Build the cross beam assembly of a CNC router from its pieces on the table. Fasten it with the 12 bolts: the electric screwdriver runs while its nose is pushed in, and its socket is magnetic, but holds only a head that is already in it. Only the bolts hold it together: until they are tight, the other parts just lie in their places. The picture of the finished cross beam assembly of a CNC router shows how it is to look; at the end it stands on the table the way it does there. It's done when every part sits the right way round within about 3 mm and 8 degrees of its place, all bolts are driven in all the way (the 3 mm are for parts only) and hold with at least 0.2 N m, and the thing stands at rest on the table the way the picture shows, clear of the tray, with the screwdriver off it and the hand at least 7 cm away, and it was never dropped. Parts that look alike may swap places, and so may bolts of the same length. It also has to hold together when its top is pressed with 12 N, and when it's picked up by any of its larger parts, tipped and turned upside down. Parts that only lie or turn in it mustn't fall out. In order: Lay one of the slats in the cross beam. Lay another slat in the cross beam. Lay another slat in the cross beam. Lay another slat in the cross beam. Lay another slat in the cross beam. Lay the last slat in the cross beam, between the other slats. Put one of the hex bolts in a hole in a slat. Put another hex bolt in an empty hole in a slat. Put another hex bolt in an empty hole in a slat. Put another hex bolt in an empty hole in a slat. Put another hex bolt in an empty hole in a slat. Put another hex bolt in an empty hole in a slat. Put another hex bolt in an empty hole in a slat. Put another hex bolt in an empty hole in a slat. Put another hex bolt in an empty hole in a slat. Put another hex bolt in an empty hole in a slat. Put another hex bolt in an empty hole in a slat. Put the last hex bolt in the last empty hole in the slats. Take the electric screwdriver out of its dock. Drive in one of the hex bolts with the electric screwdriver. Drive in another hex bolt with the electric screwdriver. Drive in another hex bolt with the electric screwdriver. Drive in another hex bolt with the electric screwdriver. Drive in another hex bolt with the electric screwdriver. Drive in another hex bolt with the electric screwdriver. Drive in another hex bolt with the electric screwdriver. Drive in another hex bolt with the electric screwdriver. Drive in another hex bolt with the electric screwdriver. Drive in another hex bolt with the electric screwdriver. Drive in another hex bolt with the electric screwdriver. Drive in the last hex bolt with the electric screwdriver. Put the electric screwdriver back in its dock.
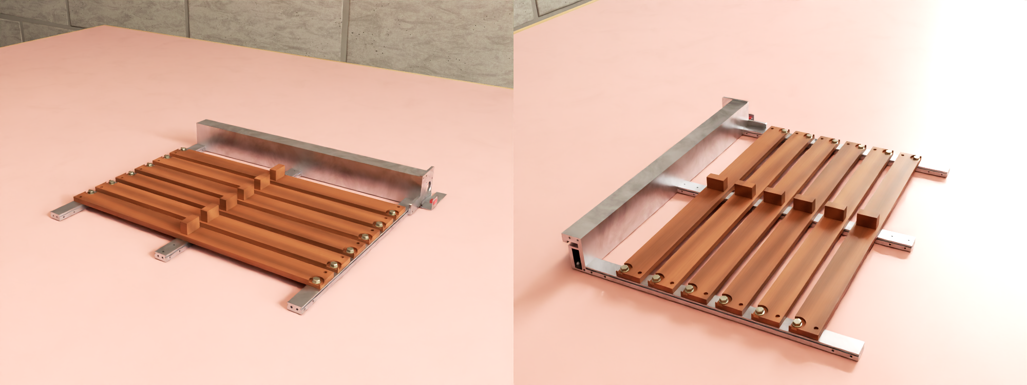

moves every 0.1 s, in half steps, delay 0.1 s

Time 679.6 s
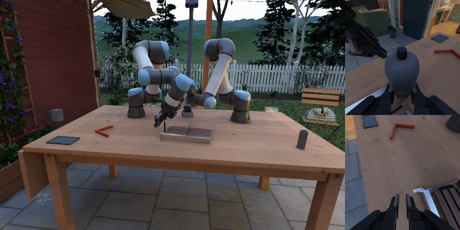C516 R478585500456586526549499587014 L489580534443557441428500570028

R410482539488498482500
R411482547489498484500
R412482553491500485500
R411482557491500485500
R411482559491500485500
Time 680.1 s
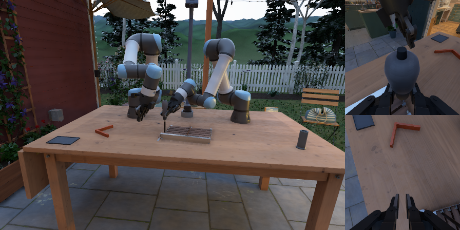C516 R451580514472595516548500588014 L489580534443557441428500570028

R414484561493500487500
R416486563494500489500
R419486568494500489500
R420486574494500489500
R422486574494500491500
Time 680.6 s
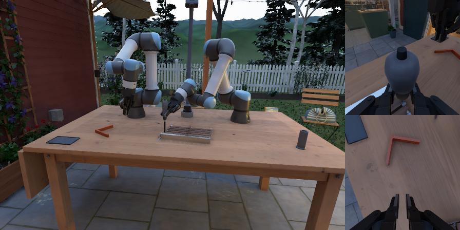C516 R428576532484598509548500588014 L489580534443557441428500570028

R424488573496500491500
R423490576496500491500
R423490576496500491500
R427490575496500491500
R427492577497502493500
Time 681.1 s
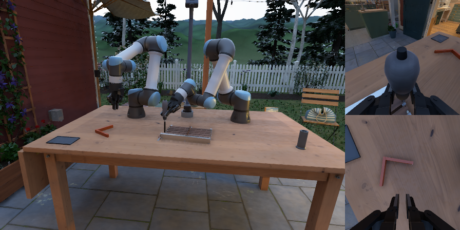C516 R408573552493600503548500588014 L489580534443557441428500570028

R427492577497502493500
R436492569497500493500
R446490561499500494500
R458492547499500496500
R471494530
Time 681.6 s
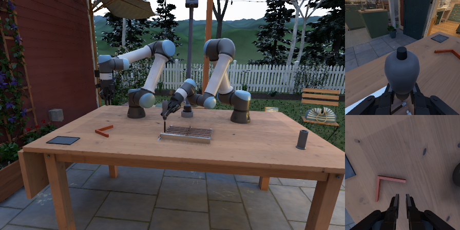C516 R392571569500600499548501588014 L489580534443557441428500570028

R485496515502500498500
hold
hold
R500500500
hold
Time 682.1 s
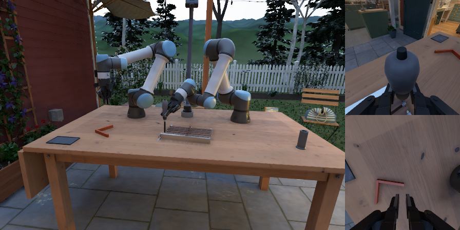C516 R390571571501600499548500588014 L489580534443557441428500570028

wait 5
L500496502
L500490502
L500482500
L500468500
L502454500
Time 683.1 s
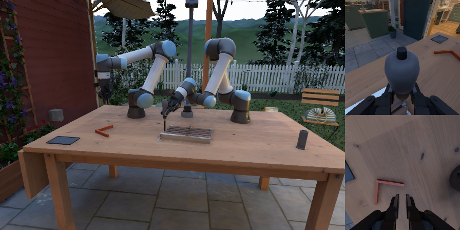C516 R390571571501600499548500588014 L489577534443557441428500570028

L510442498
L521436494
L537432493500498500500
L551434490
L569440487500498500500
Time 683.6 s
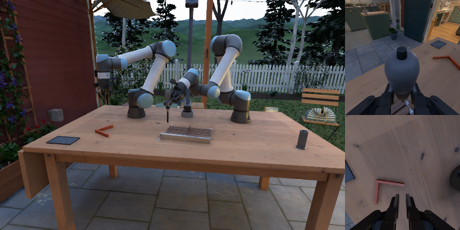C516 R390571571501600499548500588014 L497560532443556440428500569028

L582446483500496500500
L590458481500494498500
L594472480500492498500
L600486479500490500500
L603496477502488500500
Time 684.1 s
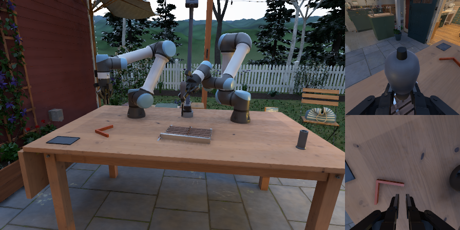C516 R390571571501600499548500588014 L522550527446556437424500565028

L603498475502488498500
L601496475500488498500
L603498477500488498500
L605500476500490498500
L607500474500490500500
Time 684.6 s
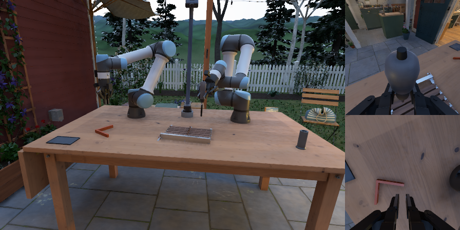C516 R390571571501600499548500588014 L550550521453556432418501558028

L605502474500488500500
L605502474502488498500
L605502474502488498500
L605498476500488500500
L606496478500488500500
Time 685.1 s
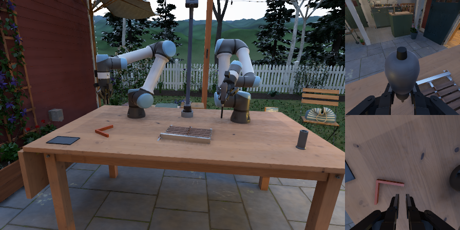C516 R390571571501600499548500588014 L578551514459556428413500549028

L603498477500490498500
L603498477500490498500
L603496477500488500500
L605496476502488500500
L605496476502490498500
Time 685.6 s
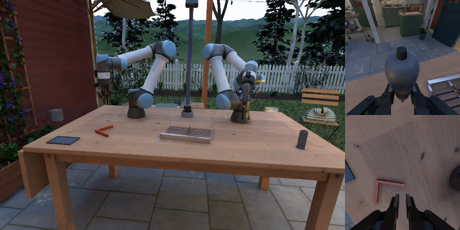C516 R390571571501600499548500588014 L606550508466557425409500541028

L606498478500490498500
L604498480500488500500
L604498480500488500500
L604498479500488500500
L601498477500490500500
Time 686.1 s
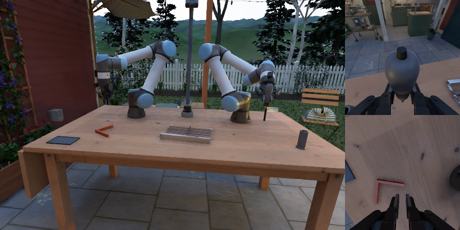C516 R390571571501600499548500588014 L634550502474557422405500532028

L601500477500490500500
L601500477500488498500
L600502477500488498500
L598502478500488498500
L598504478500490500500
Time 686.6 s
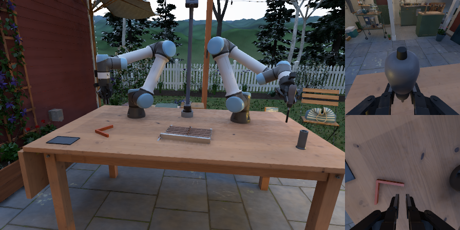C516 R390571571501600499548500588014 L662550496481557420403500523028

L590508479500490500500
L572512484498492498500
L553516490498494498500
L529514494
L512510498500498500500
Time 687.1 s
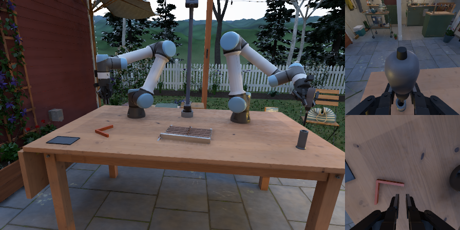C516 R390571571501600499548500588014 L679554492486557419402501518028

L504504499
hold
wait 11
L500500500
L500504500
L500510502
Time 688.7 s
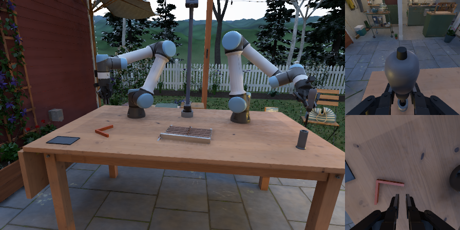C516 R390571571501600499548500588014 L680555492486557419402501517028

L500516502
L500530500
L500546500
L500560502
L502568502
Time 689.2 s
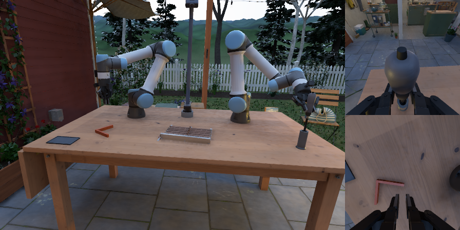C516 R390571571501600499548500588014 L680563492486557419402501517028

L502568502
L500562500
L500550500
L500540500
L502530500
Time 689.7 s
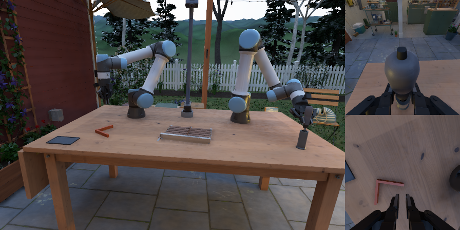C516 R390571571501600499548500588014 L680578492486557419402501517028

L502520500
L500512500
L500510500
hold
hold
